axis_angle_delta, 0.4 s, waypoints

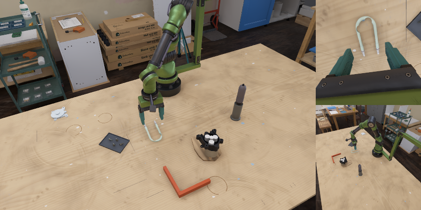R 275 -206 85, 0 0 -100, -11 -99 0, 76. Camera 960 -464 783, -70 30 -65, 42 90 -4

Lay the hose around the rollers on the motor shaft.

position: 0.0 0.0 0.0; gripper: 7.6
